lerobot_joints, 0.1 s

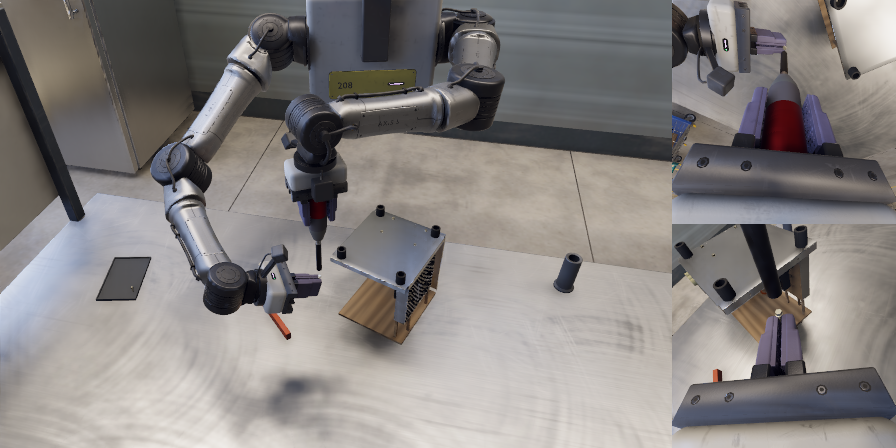R joints 52 37 -61 69 136 -78 86, 555 -162 200, -25 93 -28, 97 26 0, 2. L joints 94 -10 -84 59 90 -96 83, 551 -148 381, 1 0 -100, -24 97 0, 34. Torso joints 390. Base. Camera 1281 -154 960, -77 4 -64, 6 100 -1
{"right_j1.pos": 51.9, "right_j2.pos": 36.9, "right_j3.pos": -61.3, "right_j4.pos": 68.6, "right_j5.pos": 136.0, "right_j6.pos": -78.0, "right_j7.pos": 85.6, "right_grip.pos": 2, "left_j1.pos": 93.8, "left_j2.pos": -9.7, "left_j3.pos": -83.9, "left_j4.pos": 58.6, "left_j5.pos": 89.6, "left_j6.pos": -96.4, "left_j7.pos": 82.7, "left_grip.pos": 36, "t1.pos": 390.3, "forward.pos": 0.0, "left.pos": 0.0, "turn_left.pos": 0.0}

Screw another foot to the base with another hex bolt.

{"right_j1.pos": 52.1, "right_j2.pos": 37.1, "right_j3.pos": -61.2, "right_j4.pos": 68.9, "right_j5.pos": 136.1, "right_j6.pos": -78.0, "right_j7.pos": 86.0, "right_grip.pos": 0, "left_j1.pos": 93.9, "left_j2.pos": -9.7, "left_j3.pos": -83.8, "left_j4.pos": 58.5, "left_j5.pos": 89.6, "left_j6.pos": -96.4, "left_j7.pos": 82.7, "left_grip.pos": 0, "t1.pos": 390.4, "forward.pos": 0.0, "left.pos": 0.0, "turn_left.pos": 0.0}
